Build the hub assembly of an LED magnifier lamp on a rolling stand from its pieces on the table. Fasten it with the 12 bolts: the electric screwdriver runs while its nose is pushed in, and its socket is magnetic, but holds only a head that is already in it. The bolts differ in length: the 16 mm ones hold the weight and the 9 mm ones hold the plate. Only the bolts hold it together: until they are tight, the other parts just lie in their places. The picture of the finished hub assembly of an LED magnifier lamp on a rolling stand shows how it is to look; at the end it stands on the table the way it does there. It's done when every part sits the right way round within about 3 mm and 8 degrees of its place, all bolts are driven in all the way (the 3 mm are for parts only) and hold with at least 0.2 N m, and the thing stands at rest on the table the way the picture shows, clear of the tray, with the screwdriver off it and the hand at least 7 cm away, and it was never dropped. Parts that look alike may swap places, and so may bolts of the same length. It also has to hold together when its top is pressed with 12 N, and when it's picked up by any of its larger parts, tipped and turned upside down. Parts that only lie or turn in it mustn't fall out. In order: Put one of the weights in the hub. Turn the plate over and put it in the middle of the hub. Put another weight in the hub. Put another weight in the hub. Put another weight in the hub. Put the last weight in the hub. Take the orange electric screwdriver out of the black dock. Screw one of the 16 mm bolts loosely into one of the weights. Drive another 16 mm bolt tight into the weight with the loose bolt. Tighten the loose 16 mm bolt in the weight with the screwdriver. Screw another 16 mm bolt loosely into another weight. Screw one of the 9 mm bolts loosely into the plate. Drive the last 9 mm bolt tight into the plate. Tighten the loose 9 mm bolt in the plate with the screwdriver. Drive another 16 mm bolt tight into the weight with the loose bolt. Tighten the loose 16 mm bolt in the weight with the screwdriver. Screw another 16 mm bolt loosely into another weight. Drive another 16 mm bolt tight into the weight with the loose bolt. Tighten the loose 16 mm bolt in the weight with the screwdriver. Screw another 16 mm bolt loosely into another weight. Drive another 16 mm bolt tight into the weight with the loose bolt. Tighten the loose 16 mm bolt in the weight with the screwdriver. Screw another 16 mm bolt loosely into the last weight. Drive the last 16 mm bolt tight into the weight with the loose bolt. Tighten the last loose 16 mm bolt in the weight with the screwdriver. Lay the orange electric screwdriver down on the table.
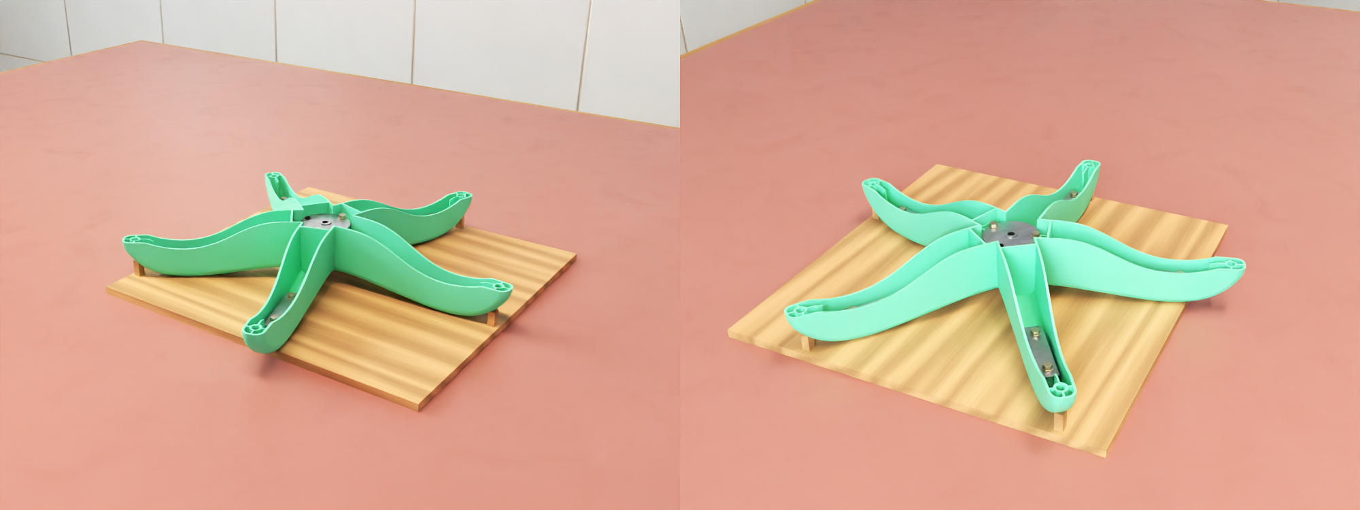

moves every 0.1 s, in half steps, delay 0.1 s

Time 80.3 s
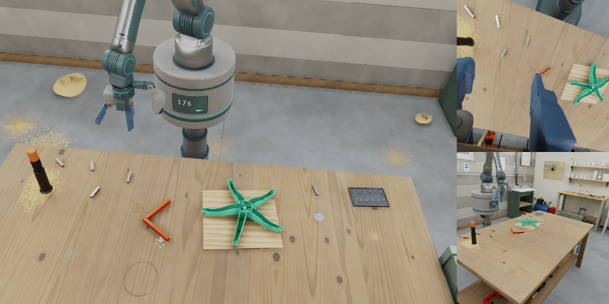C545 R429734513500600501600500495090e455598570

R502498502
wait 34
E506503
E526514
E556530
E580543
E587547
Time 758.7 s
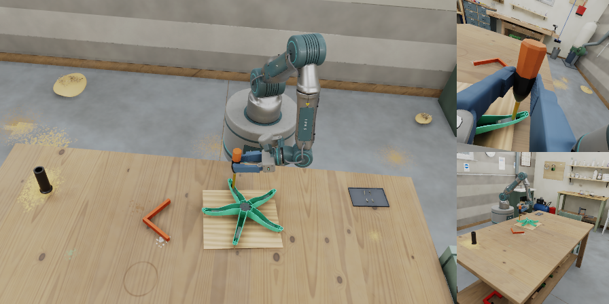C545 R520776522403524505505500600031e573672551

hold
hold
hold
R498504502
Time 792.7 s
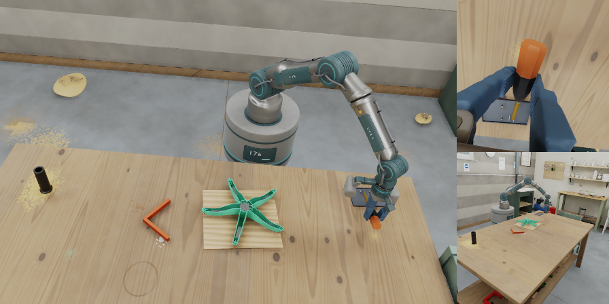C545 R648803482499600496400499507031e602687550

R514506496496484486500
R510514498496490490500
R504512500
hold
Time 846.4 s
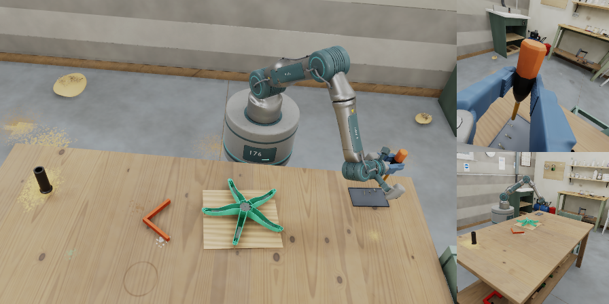C545 R681774524584532544544509411031e593682549

R485514509496500489500
R491512505498500495500
hold
hold
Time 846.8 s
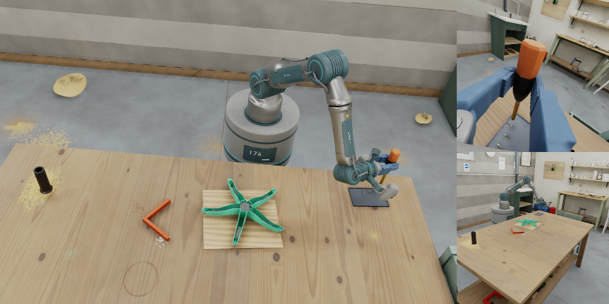C545 R677777526587524544545500411031e593684547

hold
hold
R499496502
hold
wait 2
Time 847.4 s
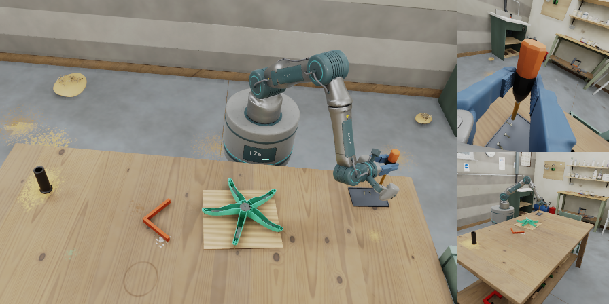C545 R677777526586524544545500411031e593684547

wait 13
R500504500
R501512498
R501516498
R499514502
R498510504
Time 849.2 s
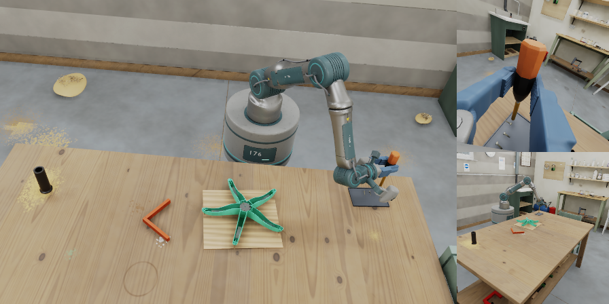C545 R677779525586524544545501411031e594686545

R496508503
hold
R496498500
R495494502
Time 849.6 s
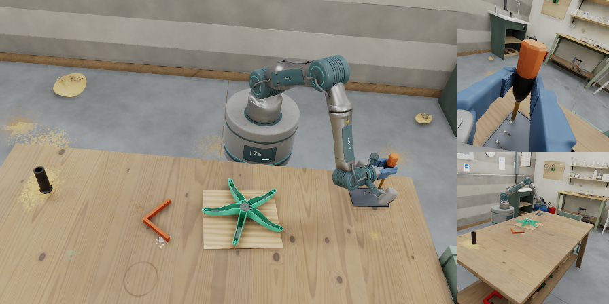C545 R677782525586524544545501411031e594688544

R493494501
R495494502
hold
R501496503
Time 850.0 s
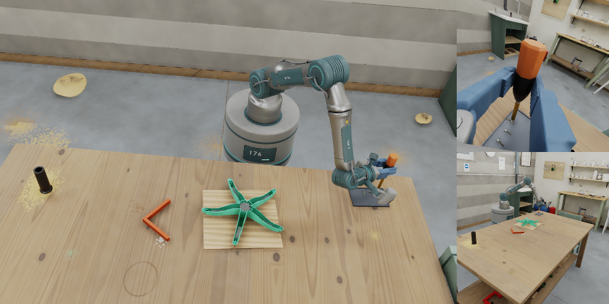C545 R676781525586524544545500411031e594687544

R503494504
R501488503
R499478502
R498474504
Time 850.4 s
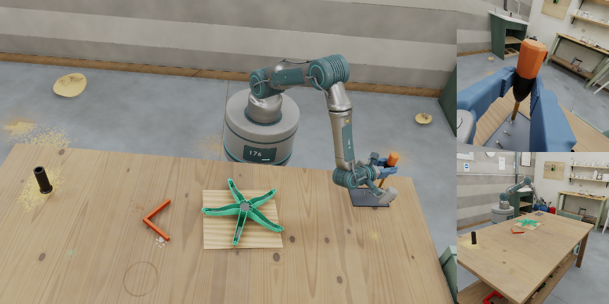C545 R677780525586524544545501411031e594687545

R499472506
R498482508
R497490505
hold
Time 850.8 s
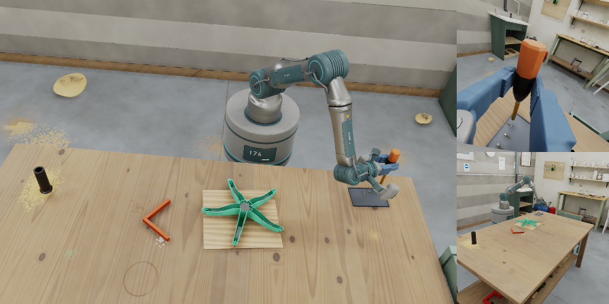C545 R677777526586524544545500411031e593684547

hold
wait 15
R498500499
R498510495
R498516495
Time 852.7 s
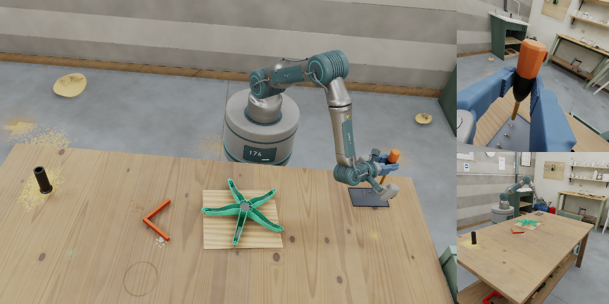C545 R677777526586524544545500411031e593684547

R499516497
R499512502
R498508504
R496504503
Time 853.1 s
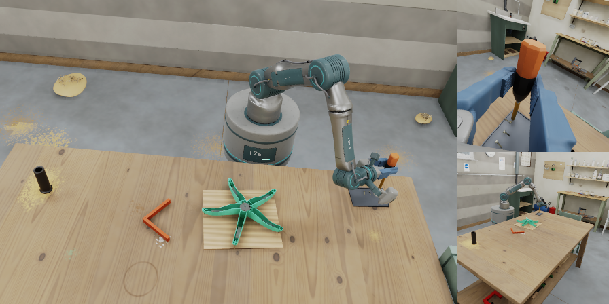C545 R677781525586524544545500411031e594687545

R495500502
hold
R495494502
R496492500
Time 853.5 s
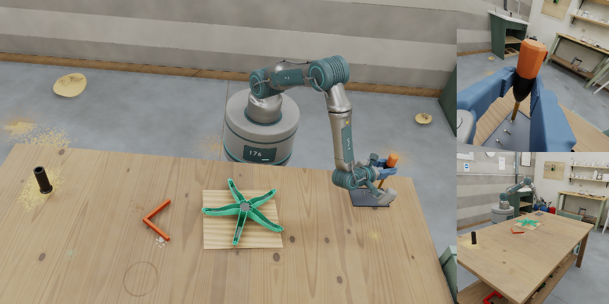C545 R677782525586524544545500411031e594688544

R496492500
hold
R496494503
hold
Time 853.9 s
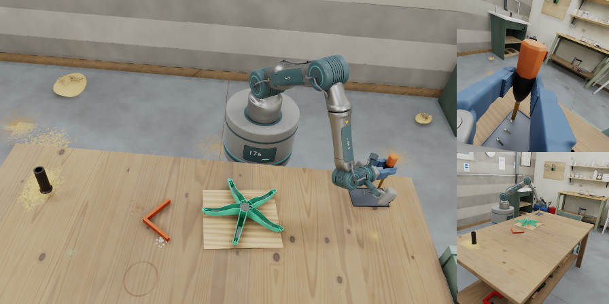C545 R676781525586524544545500411031e594687544

R501496503
R504492502
R501482503
R498474504
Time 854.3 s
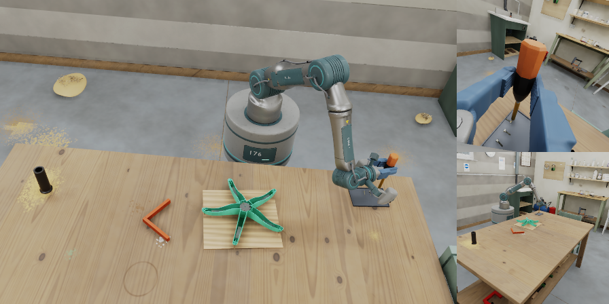C545 R677781525586524544545501411031e594687544

R499472506
R501478507
R499486506
hold
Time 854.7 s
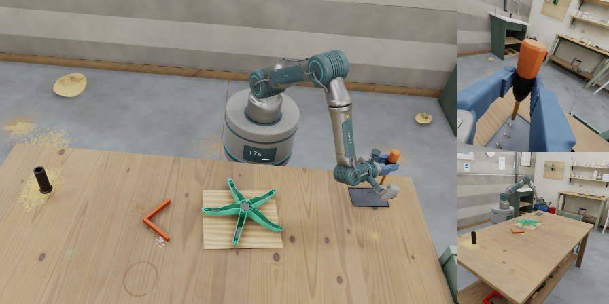C545 R677776526586524544545500411031e593684547

hold
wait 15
R497498501
R498508499
R499518497
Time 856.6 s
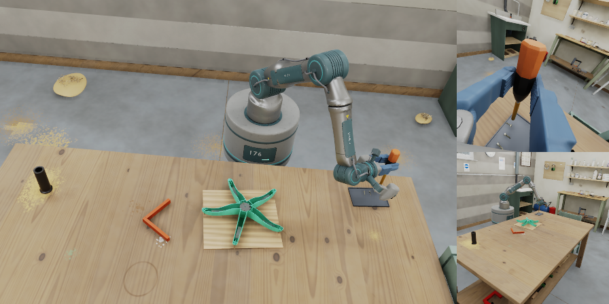C545 R677776526586524544545500411031e593684547

R499518497
R498514499
R497508501
R497506501
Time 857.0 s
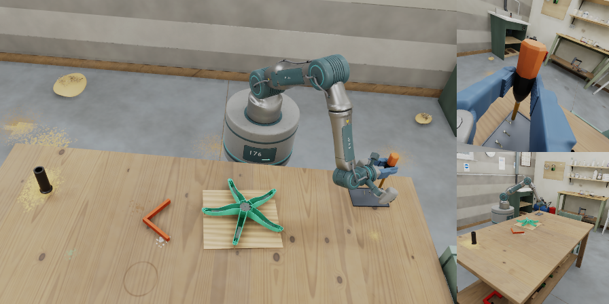C545 R677781525586524544545500411031e594687545

R496502503
R495498502
R493494501
R493492501
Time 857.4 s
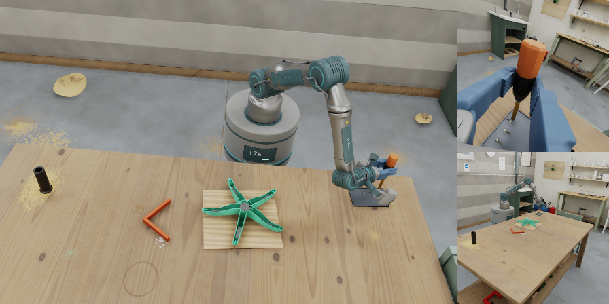C545 R677782525586524544545500411031e594688544

R495492502
R496492503
R496494503
hold
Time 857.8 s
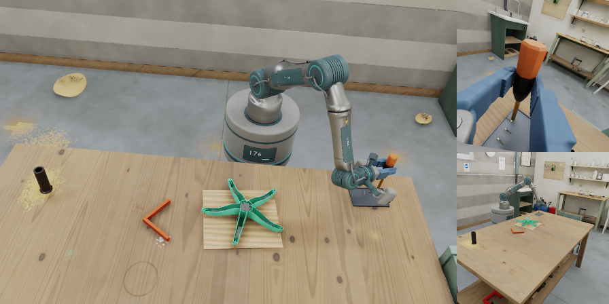C545 R676781525586524544545500411031e593687544

R499496502
R504494502
R504486502
R501478503
R499474506
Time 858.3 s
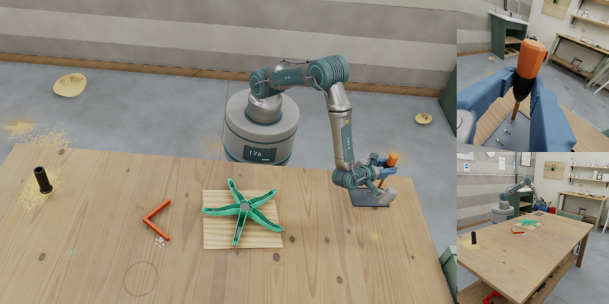C545 R676781525586524544545501411031e594687545

R501476507
hold
hold
hold
